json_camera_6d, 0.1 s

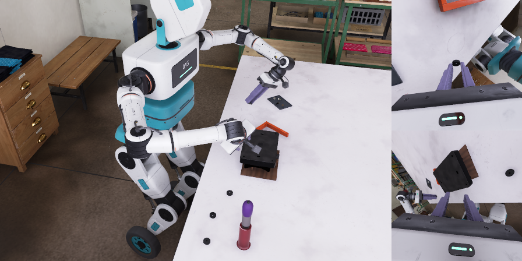R 179 46 1481, 22 17 96, -71 71 4, 45. L 272 -150 1930, -59 64 50, -66 -2 -75, 24. Base. Camera 1883, 0 -79 -61
{"right": {"position": [0.179, 0.046, 1.481], "rotation": [0.673, 0.687, -0.273, -0.706, 0.707, 0.037], "gripper": 0.045}, "left": {"position": [0.272, -0.150, 1.930], "rotation": [0.467, 0.771, -0.433, -0.659, -0.022, -0.752], "gripper": 0.024}, "base": [0.000, 0.000, 0.000]}

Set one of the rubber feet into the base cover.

{"right": {"position": [0.196, 0.009, 1.517], "rotation": [0.622, 0.763, -0.178, -0.716, 0.645, 0.266], "gripper": 0.037}, "left": {"position": [0.270, -0.123, 1.886], "rotation": [0.400, 0.695, -0.597, -0.661, -0.233, -0.713], "gripper": 0.021}, "base": [0.000, 0.000, 0.000]}
